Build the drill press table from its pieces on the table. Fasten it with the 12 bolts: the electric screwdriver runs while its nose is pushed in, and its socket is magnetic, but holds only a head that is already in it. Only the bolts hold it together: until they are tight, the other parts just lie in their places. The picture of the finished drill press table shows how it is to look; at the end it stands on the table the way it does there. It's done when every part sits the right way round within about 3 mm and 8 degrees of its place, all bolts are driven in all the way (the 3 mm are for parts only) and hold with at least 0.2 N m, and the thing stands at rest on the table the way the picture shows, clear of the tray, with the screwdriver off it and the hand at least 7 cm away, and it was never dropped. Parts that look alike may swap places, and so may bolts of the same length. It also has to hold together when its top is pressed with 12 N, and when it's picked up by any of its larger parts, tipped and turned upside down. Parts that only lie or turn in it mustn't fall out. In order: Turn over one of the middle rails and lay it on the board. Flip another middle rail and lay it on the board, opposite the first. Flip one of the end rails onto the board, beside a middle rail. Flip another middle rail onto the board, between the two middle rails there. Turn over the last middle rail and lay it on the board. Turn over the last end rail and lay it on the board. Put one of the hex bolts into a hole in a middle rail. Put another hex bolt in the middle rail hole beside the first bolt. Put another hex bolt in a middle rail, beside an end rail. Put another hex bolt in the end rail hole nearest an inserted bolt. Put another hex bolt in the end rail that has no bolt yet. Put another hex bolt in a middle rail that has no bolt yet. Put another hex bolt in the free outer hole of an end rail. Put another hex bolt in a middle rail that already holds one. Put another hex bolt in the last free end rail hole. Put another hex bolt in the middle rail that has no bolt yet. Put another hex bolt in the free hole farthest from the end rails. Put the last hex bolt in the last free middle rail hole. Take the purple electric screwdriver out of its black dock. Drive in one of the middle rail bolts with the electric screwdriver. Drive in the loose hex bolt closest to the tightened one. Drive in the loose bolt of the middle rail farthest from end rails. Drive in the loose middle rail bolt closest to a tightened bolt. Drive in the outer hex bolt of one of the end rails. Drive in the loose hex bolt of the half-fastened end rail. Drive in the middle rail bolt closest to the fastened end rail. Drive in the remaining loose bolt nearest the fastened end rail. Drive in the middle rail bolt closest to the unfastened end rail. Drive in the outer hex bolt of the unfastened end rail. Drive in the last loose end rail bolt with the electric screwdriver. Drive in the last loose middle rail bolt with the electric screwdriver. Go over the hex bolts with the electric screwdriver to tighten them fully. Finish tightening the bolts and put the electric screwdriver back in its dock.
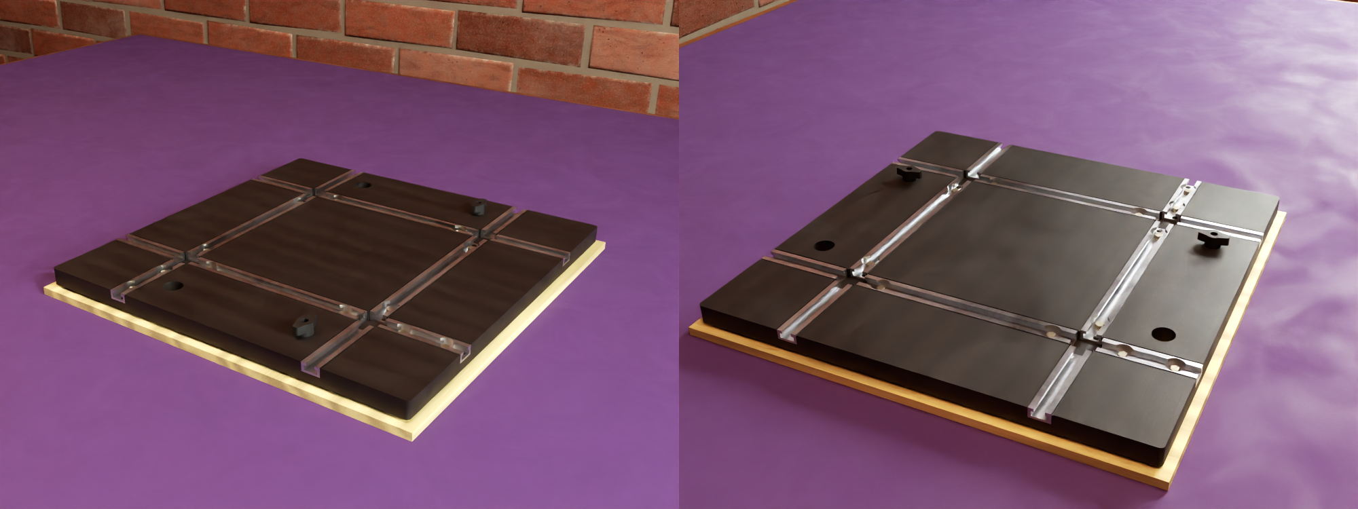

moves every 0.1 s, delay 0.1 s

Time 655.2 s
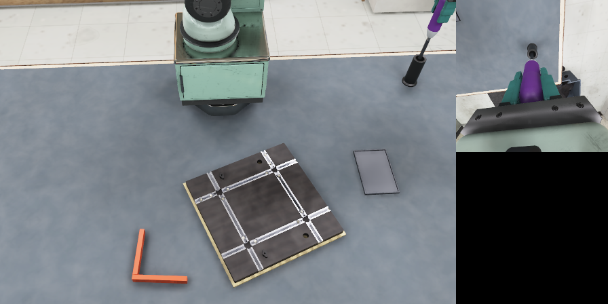C554 R646695516500600500491500600034e566625505

R470481464
R466491459500500501500
R465494458
R466496459
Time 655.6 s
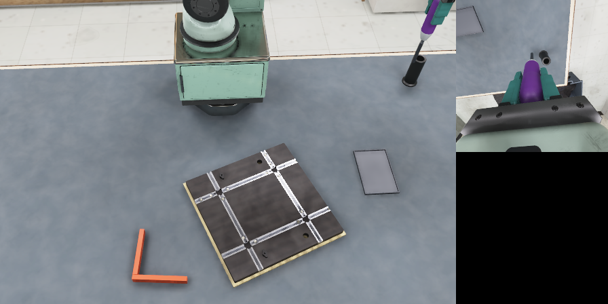C554 R634690501500600501491499600034e557612498

R467496458
R467497458
R466498457e475482488
R467499459
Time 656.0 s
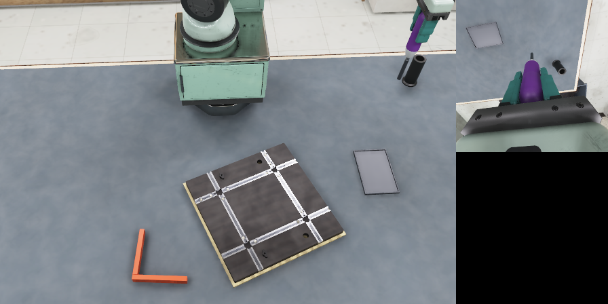C554 R617689480500600501491499600034e542600488

R467499457
R466500456
R466502459
R466502459
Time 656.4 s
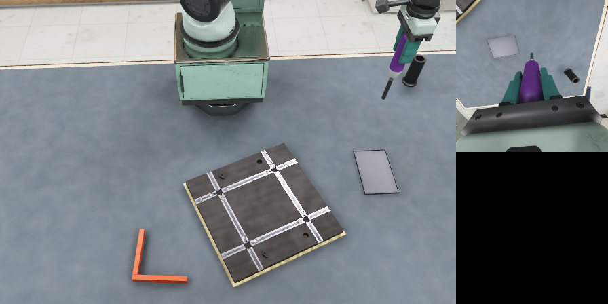C554 R604690464500600501491499600034e535595483

R466503458
R467504458
R467505459
R466507459
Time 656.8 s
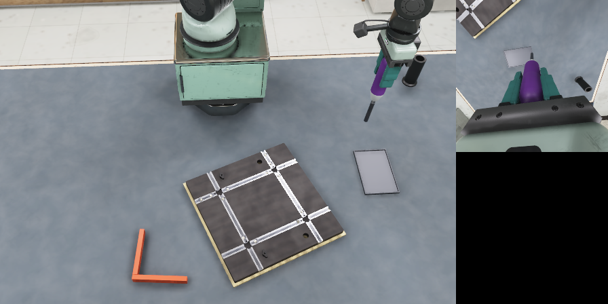C554 R588692443500600501491499600034e525592476

R465508458
R466509459
R466510459
R467510459499500500500
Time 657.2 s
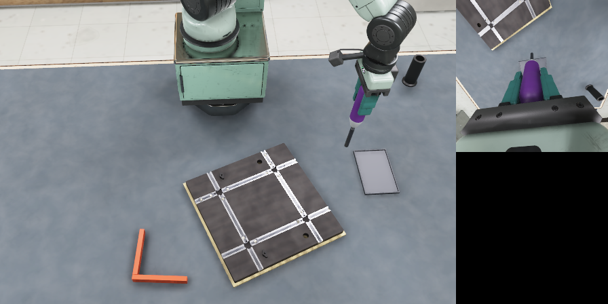C554 R573697425500600501491499600034e520593468

R467509459
R467511459
R467513458
R470517460
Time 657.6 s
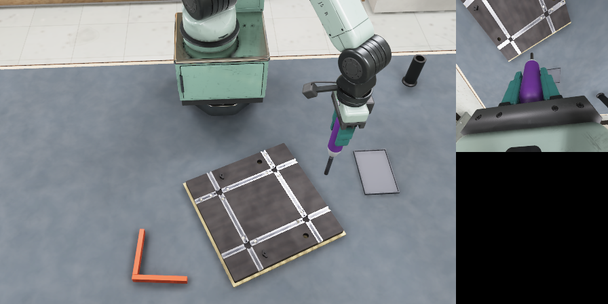C554 R558702407500600500491500600034e515597458

R474521467
R481524476
R488525485
R495519494
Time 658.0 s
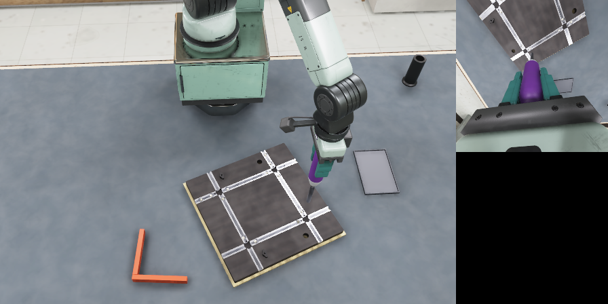C554 R549713396500600500491500600034e514603449

R498512499
R500505500
hold
hold
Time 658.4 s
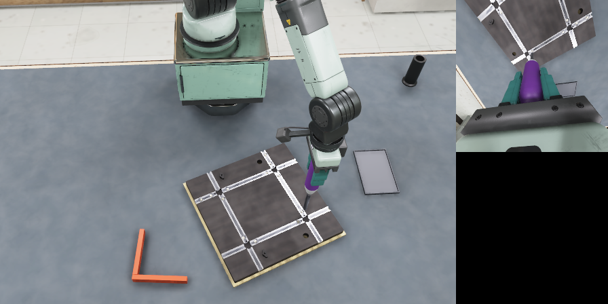C554 R549716395500600500491500600034e514605447

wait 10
R500500500
R497503500
R495506500
R496507500
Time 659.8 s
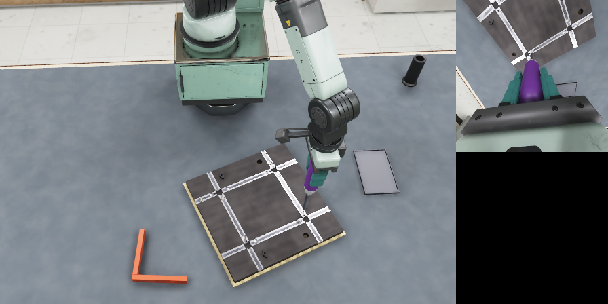C554 R548718395500600500491500600034e514605446

R499506500
R500504500
R500503500
R500502500
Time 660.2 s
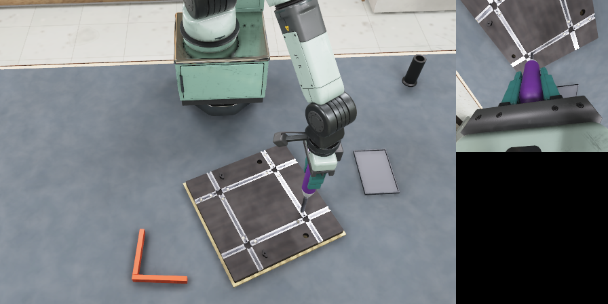C554 R547720395500600500491500600034e515606445

R500501500
R500501500
R499503500
R499504500
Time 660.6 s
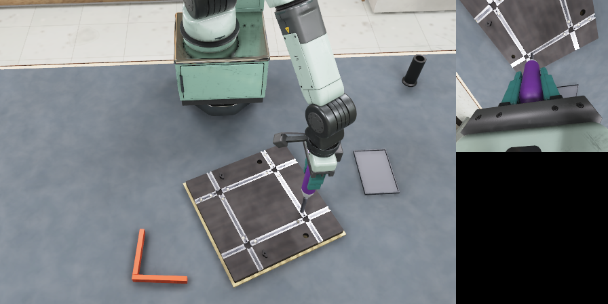C554 R547721395500600500491500600034e515607445

R500505500
R500505500
R500505500
hold
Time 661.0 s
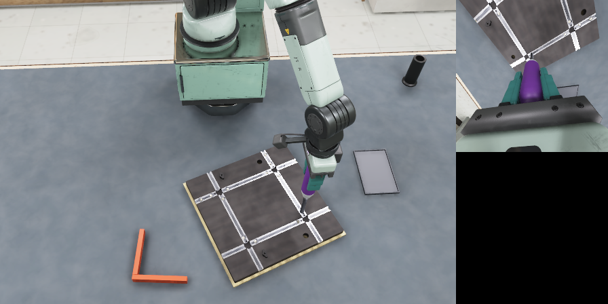C554 R547722395500600500491500600034e515607445

R500503500
hold
hold
hold
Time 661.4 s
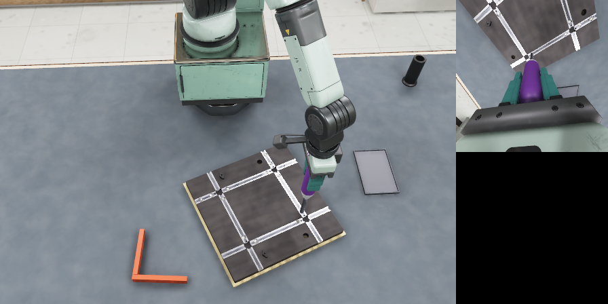C554 R547722395500600500491500600034e515607445

hold
hold
R500503500
hold
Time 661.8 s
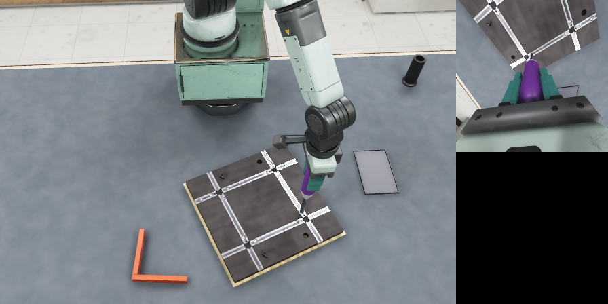C554 R547722395500600500491500600034e515607444

hold
hold
hold
hold
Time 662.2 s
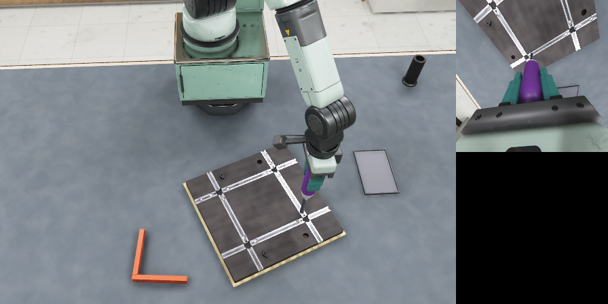C554 R547722395499600500491500600034e515607444

R500503500
hold
R500504500
hold
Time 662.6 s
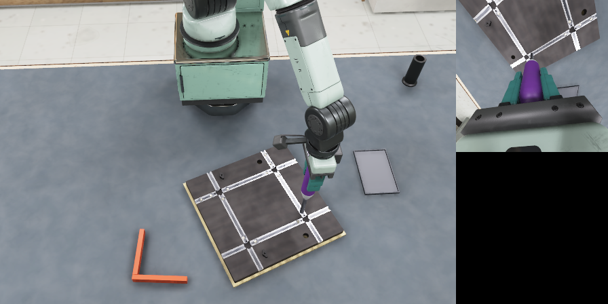C554 R547722395499600500491500600034e515607444

hold
R500504501
hold
hold
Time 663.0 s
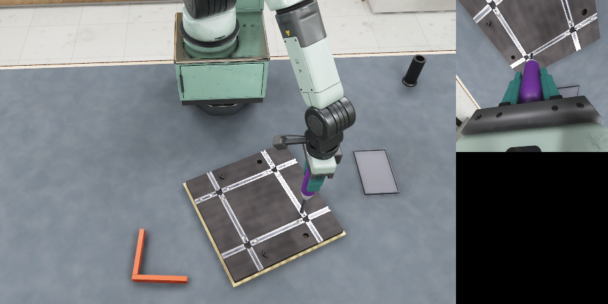C554 R547723395499600500491500600034e515607444

hold
R500504501
hold
hold
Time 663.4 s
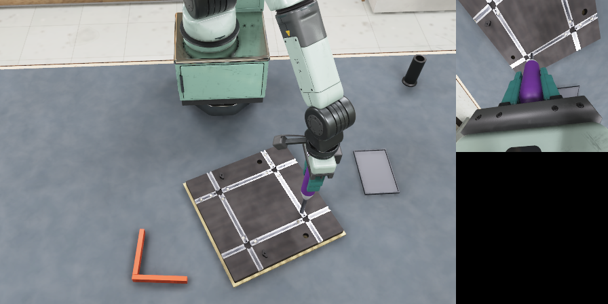C554 R547723395499600500491500600034e515608444

R500503500
hold
hold
hold
